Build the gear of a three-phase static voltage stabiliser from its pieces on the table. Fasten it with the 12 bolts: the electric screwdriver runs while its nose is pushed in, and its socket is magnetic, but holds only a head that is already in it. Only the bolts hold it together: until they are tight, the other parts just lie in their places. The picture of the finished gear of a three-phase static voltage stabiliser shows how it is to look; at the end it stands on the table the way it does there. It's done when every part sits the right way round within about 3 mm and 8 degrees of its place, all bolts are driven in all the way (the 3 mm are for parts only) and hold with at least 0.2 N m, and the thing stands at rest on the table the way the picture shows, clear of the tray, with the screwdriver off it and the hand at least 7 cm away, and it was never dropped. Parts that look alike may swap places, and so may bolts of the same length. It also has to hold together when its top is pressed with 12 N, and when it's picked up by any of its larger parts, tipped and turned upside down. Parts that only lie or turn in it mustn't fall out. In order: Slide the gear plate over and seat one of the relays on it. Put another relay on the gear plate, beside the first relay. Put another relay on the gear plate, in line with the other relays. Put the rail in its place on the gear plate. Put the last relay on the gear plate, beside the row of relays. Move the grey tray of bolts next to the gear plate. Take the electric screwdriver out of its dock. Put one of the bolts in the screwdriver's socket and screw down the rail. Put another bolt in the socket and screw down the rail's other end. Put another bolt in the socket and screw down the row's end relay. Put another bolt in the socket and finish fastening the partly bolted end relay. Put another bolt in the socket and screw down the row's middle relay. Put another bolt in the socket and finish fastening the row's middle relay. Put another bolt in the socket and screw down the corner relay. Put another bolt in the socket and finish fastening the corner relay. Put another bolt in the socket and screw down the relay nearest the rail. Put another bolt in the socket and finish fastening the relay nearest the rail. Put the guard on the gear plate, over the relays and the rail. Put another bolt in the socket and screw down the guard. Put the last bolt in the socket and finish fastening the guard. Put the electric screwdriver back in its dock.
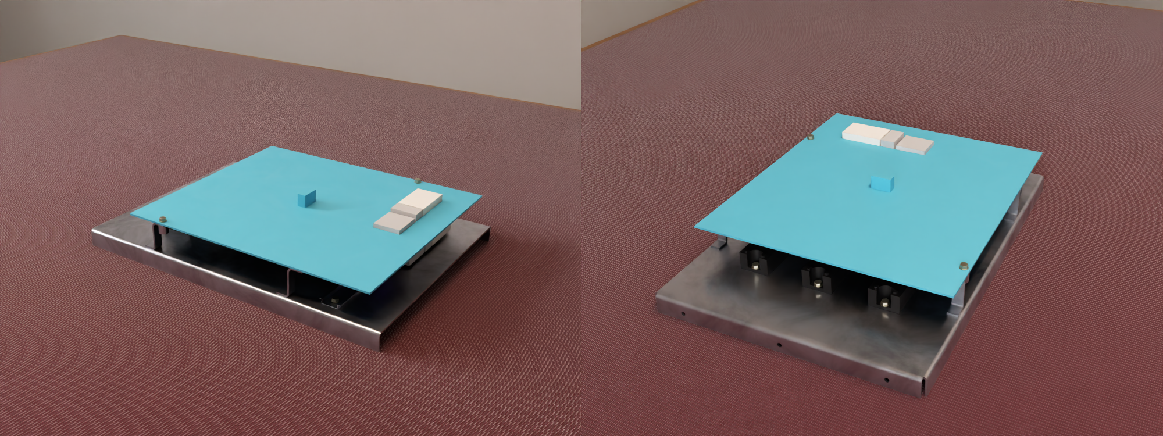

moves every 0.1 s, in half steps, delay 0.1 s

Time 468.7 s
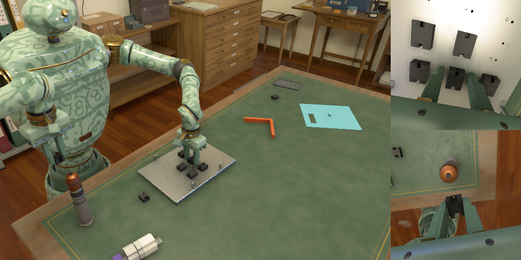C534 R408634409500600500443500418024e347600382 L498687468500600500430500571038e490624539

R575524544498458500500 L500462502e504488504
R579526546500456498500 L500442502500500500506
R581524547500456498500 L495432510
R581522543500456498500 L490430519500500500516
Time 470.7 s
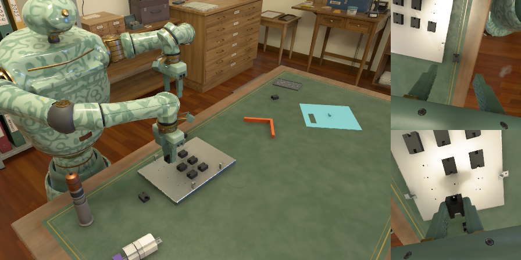C534 R480672450500600500570500429024e411613427 L481633504500600500430500571060e491597573

R498546502e498536506
R496530500
R498514500
hold
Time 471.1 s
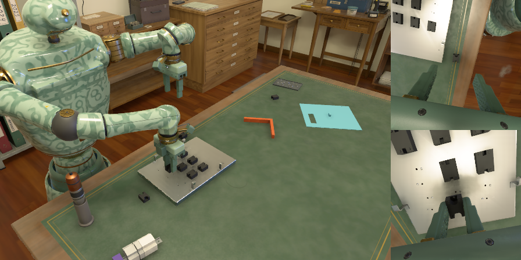C534 R479681450500600500570500429024e411618428 L481633504500600500430500571060e491597573

hold
hold
L498498500
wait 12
R498500500
R498502498
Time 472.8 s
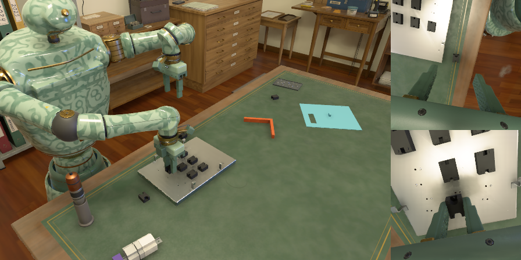C534 R479682450500600500570500429024e411618428 L481633504500600500430500571060e491597573

R498506498
R496514496
R496520494498502502500
R496520496
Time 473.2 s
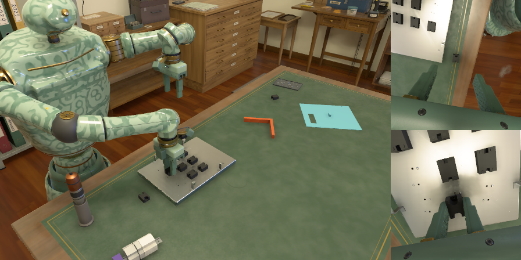C534 R479685449500600499569500428024e411620428 L481633504500600500430500571060e491597573

R498518500500500500500
R498512500
R500508500
hold
